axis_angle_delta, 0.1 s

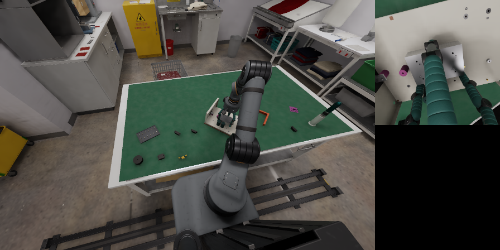R 527 -259 34, 1 0 -100, -27 -96 -1, 92. Base. Camera 13 152 773, 58 -13 -80, -22 -98 0

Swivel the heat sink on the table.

position: -0.1 0.0 0.0; rotation: -0.23 0.72 -0.65 0.2; gripper: 10.6
